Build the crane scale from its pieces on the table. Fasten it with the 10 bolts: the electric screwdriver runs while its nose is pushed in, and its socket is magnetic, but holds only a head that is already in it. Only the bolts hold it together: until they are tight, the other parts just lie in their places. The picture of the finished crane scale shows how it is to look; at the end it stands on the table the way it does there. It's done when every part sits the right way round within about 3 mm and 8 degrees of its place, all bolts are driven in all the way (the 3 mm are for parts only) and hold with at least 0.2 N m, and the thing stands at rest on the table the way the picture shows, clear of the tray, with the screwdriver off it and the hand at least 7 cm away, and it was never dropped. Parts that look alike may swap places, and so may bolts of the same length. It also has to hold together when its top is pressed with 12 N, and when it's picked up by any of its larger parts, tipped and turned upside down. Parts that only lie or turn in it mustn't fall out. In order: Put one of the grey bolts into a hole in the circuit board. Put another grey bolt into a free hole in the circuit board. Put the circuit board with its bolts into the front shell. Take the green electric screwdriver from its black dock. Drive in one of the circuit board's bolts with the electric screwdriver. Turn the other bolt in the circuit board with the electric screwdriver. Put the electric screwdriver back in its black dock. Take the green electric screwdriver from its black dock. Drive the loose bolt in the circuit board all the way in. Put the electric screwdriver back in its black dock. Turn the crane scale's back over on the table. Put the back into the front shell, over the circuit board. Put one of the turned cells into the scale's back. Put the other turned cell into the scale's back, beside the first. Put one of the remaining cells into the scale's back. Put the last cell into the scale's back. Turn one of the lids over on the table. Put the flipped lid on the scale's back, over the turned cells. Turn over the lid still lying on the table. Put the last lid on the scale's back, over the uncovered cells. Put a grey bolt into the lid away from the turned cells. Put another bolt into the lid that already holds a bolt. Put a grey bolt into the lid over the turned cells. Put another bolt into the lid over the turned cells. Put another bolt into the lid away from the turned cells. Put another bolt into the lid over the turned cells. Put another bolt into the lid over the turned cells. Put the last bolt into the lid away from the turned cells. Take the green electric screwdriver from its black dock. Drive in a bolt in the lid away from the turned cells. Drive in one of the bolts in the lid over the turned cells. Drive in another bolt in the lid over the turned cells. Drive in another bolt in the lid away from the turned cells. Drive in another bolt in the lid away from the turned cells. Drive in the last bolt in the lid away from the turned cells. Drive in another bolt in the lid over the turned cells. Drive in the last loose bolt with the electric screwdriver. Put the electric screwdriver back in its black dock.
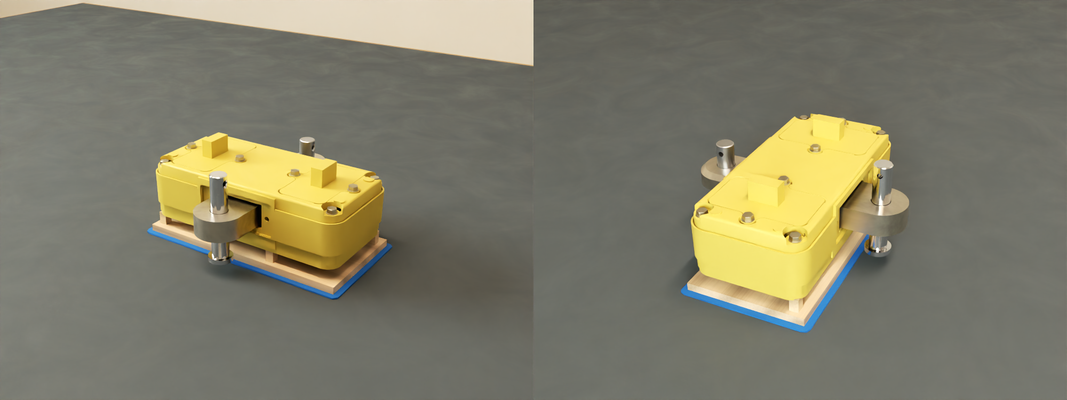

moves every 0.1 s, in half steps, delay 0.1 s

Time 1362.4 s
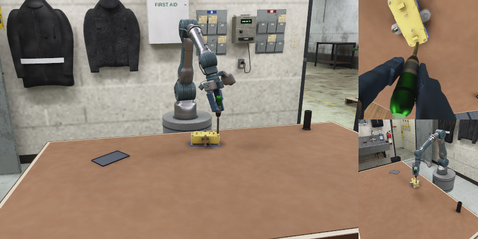C516 R549594606523595481567499575029e512493702

R498508502
hold
R498510502
hold
hold
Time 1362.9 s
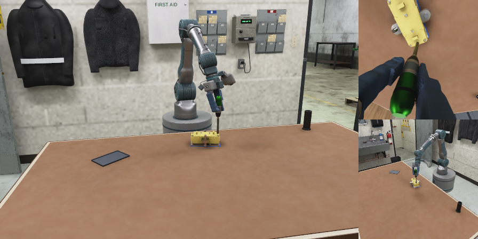C516 R549595606524595481567499575029e512493702

hold
hold
hold
hold
hold
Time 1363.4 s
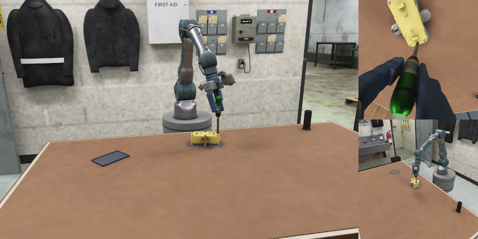C516 R549595606524595481567499575029e512493702

hold
hold
hold
hold
hold
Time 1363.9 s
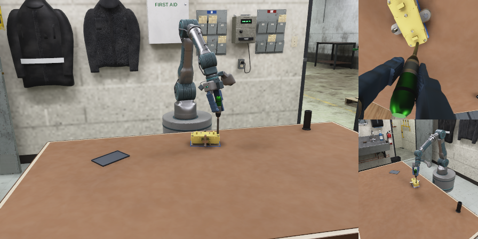C516 R549595606524595481567499575029e512493702

hold
hold
R500508502
hold
R498508502
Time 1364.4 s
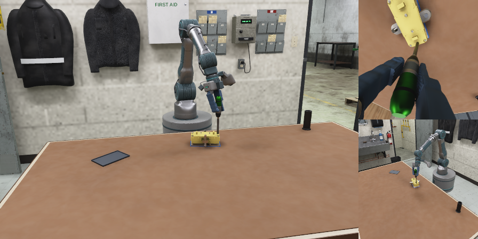C516 R549595606524595481566499575029e512493702

R498510502
hold
hold
hold
R498508502
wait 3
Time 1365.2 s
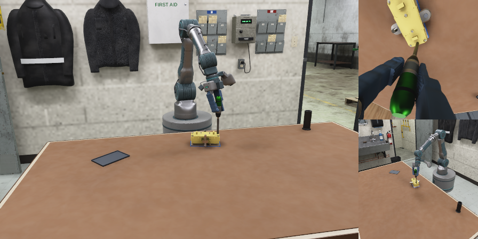C516 R549595606524595481567499575029e512493702

hold
hold
hold
R498504504500496500500
R498500504500492500500
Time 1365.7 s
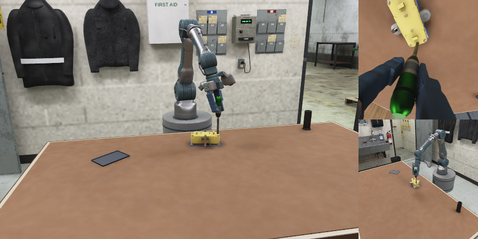C516 R549595606524595481566499575029e512493702

R498498504500492502500
R498498502500494502500
hold
hold
hold
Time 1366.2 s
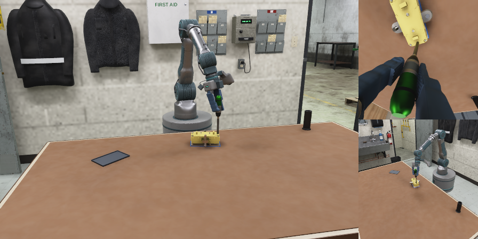C516 R549594606525595482562498578029e512493702

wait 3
R500500504
R500498506
R502486504
R500476502
R500474502
hold
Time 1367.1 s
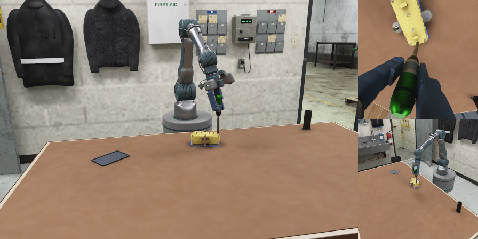C516 R549593606524595482562499578029e512493703

hold
hold
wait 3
R498492502
R498484502
R492474504
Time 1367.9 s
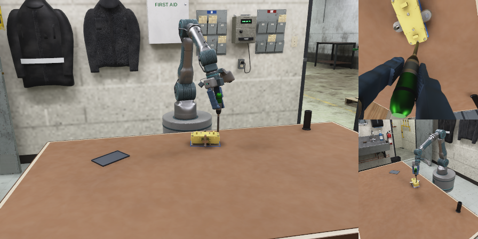C516 R549591606524595482562499578029e512493703

R484468503498502500500
R470470504498506498500
R458478506498508498500
R458488506498506500500
R466496504498506500500
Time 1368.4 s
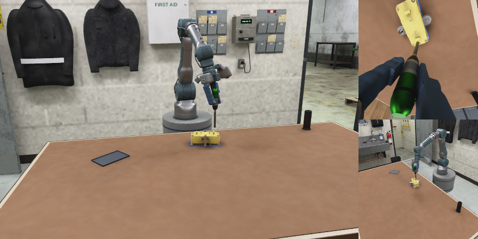C516 R544585607525595481565499576029e510492707

R480498505
hold
R498496502500500502500
hold
hold
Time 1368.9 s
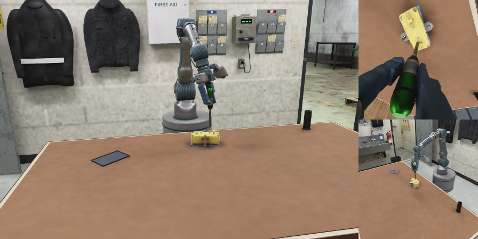C516 R539585607524595479567499574029e509491709

hold
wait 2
R498500504
R498504504
R498506504
R496508502
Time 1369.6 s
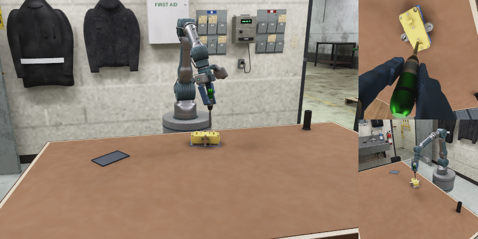C516 R539586607524595479567499574029e509491709

R496508504
R496508504
R498506502
R498504500
R498504502
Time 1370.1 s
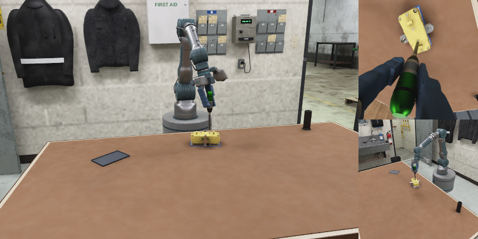C516 R539589607524595479567499574029e509491708

R498506504
R498506504
R498504502
R500502502
R500502502
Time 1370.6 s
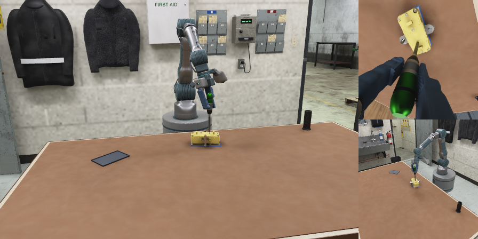C516 R538591607524595479567499574029e509492707

R500502502
R500502502
R500502502
R500496502
hold
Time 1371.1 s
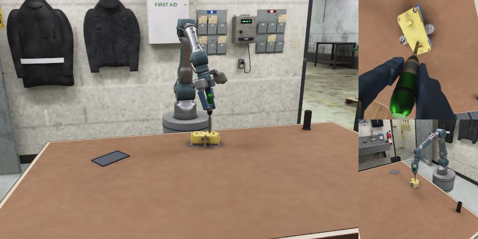C516 R539592607523595479567500574029e509492706

hold
hold
hold
hold
hold
R498498504
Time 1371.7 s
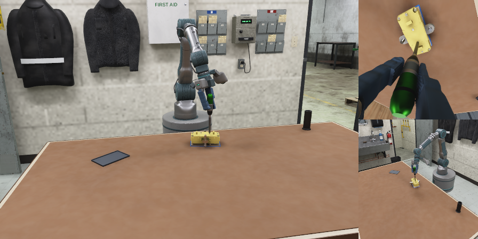C516 R539592607524595479567499574029e509492706

R498500504
R496504504
R496504502
R496504500
R498504500
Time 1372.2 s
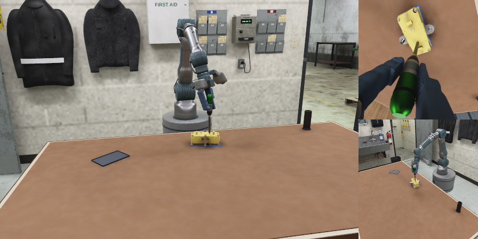C516 R538592607524595479567499574029e509492706

R500504500
R502504500
R504504500
hold
R506502504
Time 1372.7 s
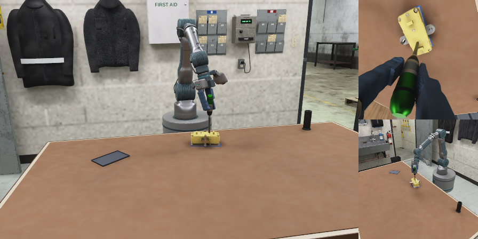C516 R538593607522595479567500574029e509492705

R506504504
R500504506
R498502508
R495504510
hold
